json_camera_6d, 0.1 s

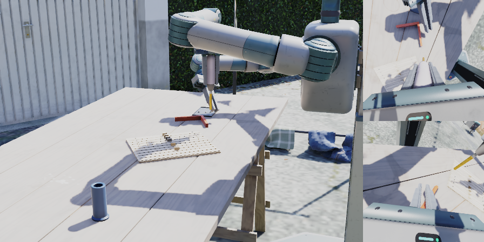R 149 -56 2081, 26 85 -45, -76 -10 -64, 13. L 120 -162 1895, 2 95 30, 99 -6 13, 35. Base. Camera 618, -2 -96 -29
{"right": {"position": [0.149, -0.056, 2.081], "rotation": [0.594, -0.510, -0.622, -0.760, -0.103, -0.642], "gripper": 0.013}, "left": {"position": [0.120, -0.162, 1.895], "rotation": [-0.145, -0.291, 0.946, 0.989, -0.061, 0.133], "gripper": 0.035}, "base": [0.000, 0.000, 0.000]}

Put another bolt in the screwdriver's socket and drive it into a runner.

{"right": {"position": [0.132, -0.060, 2.122], "rotation": [0.904, -0.281, -0.321, -0.372, -0.151, -0.916], "gripper": 0.013}, "left": {"position": [0.070, -0.140, 1.859], "rotation": [-0.213, -0.285, 0.935, 0.977, -0.081, 0.198], "gripper": 0.000}, "base": [0.000, 0.000, 0.000]}
